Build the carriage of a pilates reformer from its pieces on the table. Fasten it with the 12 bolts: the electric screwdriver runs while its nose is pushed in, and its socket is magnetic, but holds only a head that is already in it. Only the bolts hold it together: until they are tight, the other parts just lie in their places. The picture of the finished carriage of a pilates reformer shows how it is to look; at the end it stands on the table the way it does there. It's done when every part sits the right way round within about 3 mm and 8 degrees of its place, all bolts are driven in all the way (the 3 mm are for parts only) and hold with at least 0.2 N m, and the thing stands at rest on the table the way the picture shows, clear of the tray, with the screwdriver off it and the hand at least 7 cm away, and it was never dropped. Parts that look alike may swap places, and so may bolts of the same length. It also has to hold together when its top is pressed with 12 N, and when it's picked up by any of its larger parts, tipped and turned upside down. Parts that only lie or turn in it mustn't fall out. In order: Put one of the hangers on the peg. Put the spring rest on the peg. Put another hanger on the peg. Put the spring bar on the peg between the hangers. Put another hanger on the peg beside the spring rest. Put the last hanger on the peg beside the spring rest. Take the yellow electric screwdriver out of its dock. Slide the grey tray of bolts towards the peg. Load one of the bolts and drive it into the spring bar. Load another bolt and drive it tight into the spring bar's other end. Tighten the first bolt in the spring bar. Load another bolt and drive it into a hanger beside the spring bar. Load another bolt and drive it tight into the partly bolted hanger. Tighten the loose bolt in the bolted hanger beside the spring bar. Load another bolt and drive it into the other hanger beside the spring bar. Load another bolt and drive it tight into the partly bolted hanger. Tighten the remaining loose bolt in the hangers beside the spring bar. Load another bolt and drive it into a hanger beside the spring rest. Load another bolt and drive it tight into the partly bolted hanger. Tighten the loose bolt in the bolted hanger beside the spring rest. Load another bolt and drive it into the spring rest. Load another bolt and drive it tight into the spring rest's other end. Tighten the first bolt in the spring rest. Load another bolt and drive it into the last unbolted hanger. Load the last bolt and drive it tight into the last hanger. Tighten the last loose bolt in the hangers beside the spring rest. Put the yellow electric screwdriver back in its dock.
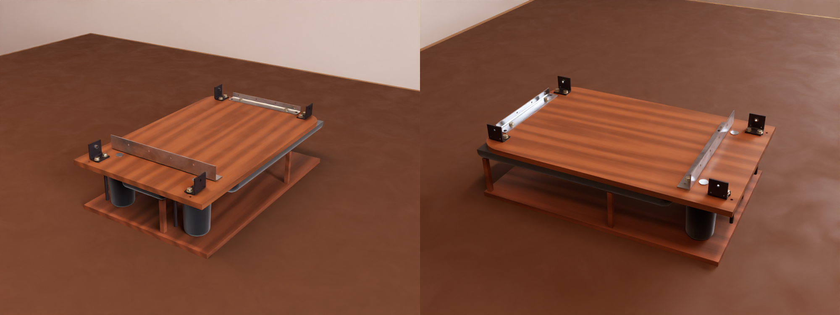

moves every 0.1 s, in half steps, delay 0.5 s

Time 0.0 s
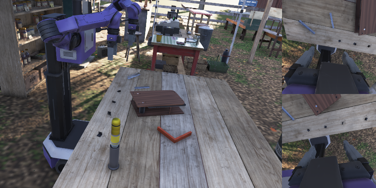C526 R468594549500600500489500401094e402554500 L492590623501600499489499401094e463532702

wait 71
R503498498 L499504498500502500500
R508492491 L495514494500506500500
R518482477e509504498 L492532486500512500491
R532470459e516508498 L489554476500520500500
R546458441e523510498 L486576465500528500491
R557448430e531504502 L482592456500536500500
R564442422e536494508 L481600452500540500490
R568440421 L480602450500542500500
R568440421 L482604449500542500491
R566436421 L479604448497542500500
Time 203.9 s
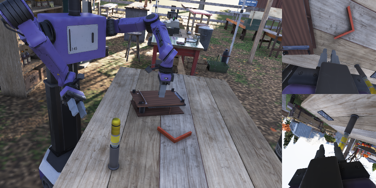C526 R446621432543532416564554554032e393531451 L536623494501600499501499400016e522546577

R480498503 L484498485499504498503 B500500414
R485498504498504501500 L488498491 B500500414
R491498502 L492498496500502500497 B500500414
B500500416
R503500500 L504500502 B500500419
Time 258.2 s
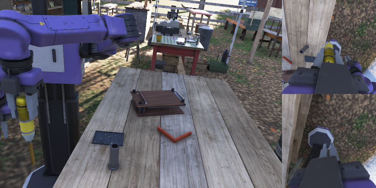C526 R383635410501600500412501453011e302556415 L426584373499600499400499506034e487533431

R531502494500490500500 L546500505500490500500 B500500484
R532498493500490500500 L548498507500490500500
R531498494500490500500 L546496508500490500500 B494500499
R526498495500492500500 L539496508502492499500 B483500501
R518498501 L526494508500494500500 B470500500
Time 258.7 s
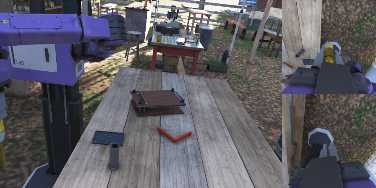C526 R371635413500600500407500464011e293556430 L409584370498600498402499518034e480532418

R509496506 L514490512 B459500500
R503496508497498500500 L505492514 B449500500
B441500500
B435500499
B432500499
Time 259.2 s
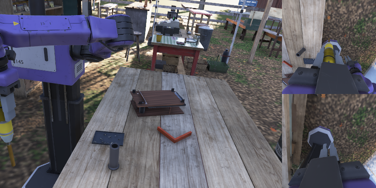C526 R376636413500600501408500460011e297556432 L416585372498600499401499514034e485532422

L500496503 B432500500
B434500500
B439500500
B445500499
B454500500
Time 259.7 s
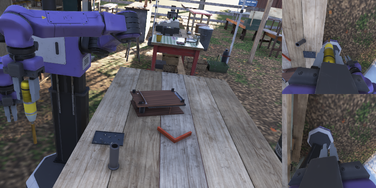C526 R380635440500600500409500458011e301556458 L421585400498600498401499513034e490532449

B465500500
B477500500
hold
L502502493 B498500504
R505502494502498499500 L508502494502498499500 B501500511
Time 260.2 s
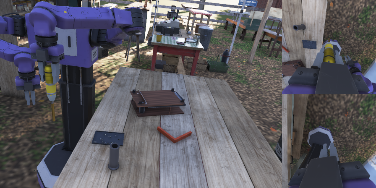C526 R384635474500600499409500458011e305556490 L424584433498600498401499513034e494532481

R516502495502496499500 L523500500502494499500e519508506 B500500522
R527498500500492500500e522508489 L537496510500492500500 B500500531
R534498502498490501500 L548494517498490501500 B500500540
R534498499498490501500 L549496516498490501500 B500500548
R533500498500490500500 L542498513500490500500 B500500556
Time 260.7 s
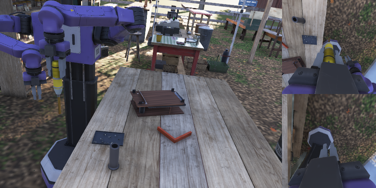C526 R385635484500600499409500458011e306556501 L426584444498600498401499513034e495532492

R529500498500492500500 L538498514500490500500 B500500563
R527500502500492500500 L535496516500492500500 B500500569
R525498504500492500500e522508496 L533496520500492500500 B500500575
R522498506500492500500 L530496520 B500500579
R519500506500494500500 L523498518500494500500 B500500582
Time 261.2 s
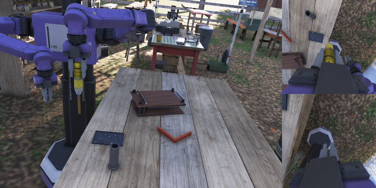C526 R401635482500600500418500443011e320557488 L448584449499600498400499495034e510534507

R514498505499496498500 L516496515500496500500 B500500584
R511498504499496498500 L510496513500496500500 B500500586
R506498505 L506496511 B500500587
R504500505500498500500 L503498508500498500500 B500500586
B500500584
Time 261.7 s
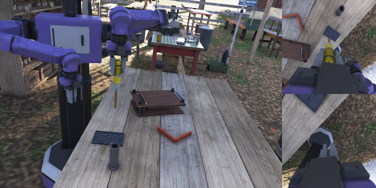C526 R430635485500600500439500420011e351558469 L485585469499600498407499464034e527535542

R497500500 L498498497 B500500581
R494500495500502500500 L493496490502502499500 B500500577
R490498493500504500500 L489496486502504499500 B500500572
R487500490 L488496481 B500500566
R485500486500506500500 L489498476500506500500 B500500560
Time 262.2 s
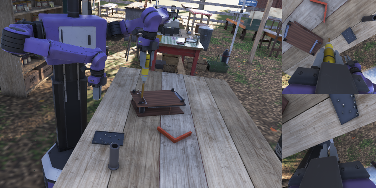C526 R458635498501600500469500405011e387558459 L515585501500600497423498436034e532535584

R485500484500506500500 L488498471500506500500 B500500552
R483500480500508500500e481502484 L488498467500508500500 B500500544
R483500478500508500500 L487496462499508498500e508494467 B500500535
R480500477500510500500 L488496457499510498500 B500500526
R481500474500510500500 L486498455500510500500 B500500517
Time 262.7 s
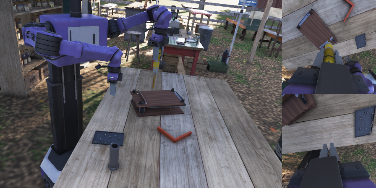C526 R476635515500600500494500400011e418558458 L530585532501600498442499418034e525535616

R480498473500510500500 L488496454500510500500
R480498473500510500500 L486496455500510500500
R482500476500508500500 L488498461500508500500
R486500485500506500500 L490498473500506500500
R492500493 L495498486
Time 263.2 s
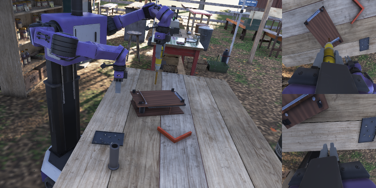C526 R481635521500600500503500400011e431558457 L534585543501600498450499413034e519533626

hold
hold
hold
hold
hold
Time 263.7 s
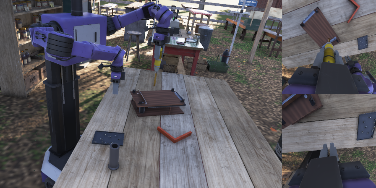C526 R477635517500600500498500400011e428556454 L532585536501600498445499416034e518532619

hold
hold
hold
hold
hold
